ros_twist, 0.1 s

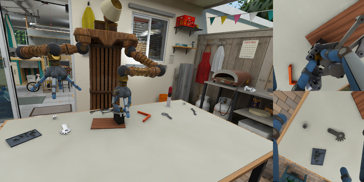R 519 -401 239, 0 0 -100, 100 -1 0, 195, tips 0 -110 179, 144 0 160, 0 110 179, -146 0 158. L 649 29 130, -2 0 -100, 6 -100 0, 23, tips 0 21 179, 146 0 158, 0 -22 179, -146 0 158. Base. Camera 1548 -196 540, -90 33 -27, 33 94 7

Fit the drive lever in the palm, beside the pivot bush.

right_twist: {linear: {x: 0.007, y: 0.003, z: 0.039}, angular: {x: 0.00, y: 0.00, z: 0.00}}
right_gripper: {position: 0.187}
right_thumb: {thumb_x: 0.000, thumb_y: 0.047, thumb_z: 0.001}
right_index: {index_x: 0.000, index_y: 0.000, index_z: 0.000}
right_middle: {middle_x: 0.000, middle_y: -0.050, middle_z: 0.000}
right_ring: {ring_x: 0.000, ring_y: 0.000, ring_z: 0.000}
left_twist: {linear: {x: 0.000, y: 0.000, z: 0.080}, angular: {x: 0.00, y: 0.00, z: 0.00}}
left_gripper: {position: 0.023}
left_thumb: {thumb_x: 0.000, thumb_y: 0.000, thumb_z: 0.000}
left_index: {index_x: 0.000, index_y: 0.000, index_z: 0.000}
left_middle: {middle_x: 0.000, middle_y: 0.000, middle_z: 0.000}
left_ring: {ring_x: 0.000, ring_y: 0.000, ring_z: 0.000}
cmd_vel: {linear: {x: 0.000, y: 0.000}, angular: {z: 0.00}}
